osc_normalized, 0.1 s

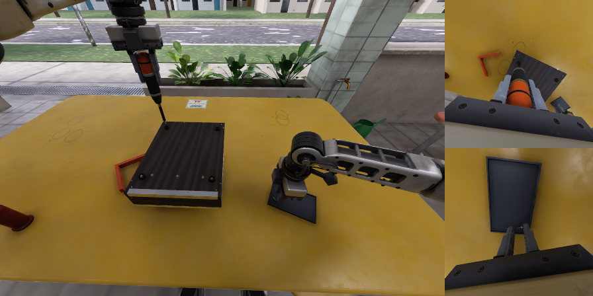R 352 -186 43, 0 0 -100, -100 10 0, 20. L 579 213 323, 1 0 -100, 16 -99 0, 34. Base. Head 0 45. Camera 122 0 486, 71 0 -71, 0 -100 0

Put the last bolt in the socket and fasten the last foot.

[0.000, 0.000, 0.000, 0.000, 0.000, 0.000, 0.64, -0.004, 0.001, -0.008, 0.000, 0.000, 0.000, 0.57, 0.000, 0.000, 0.000, 0.000, 0.000]
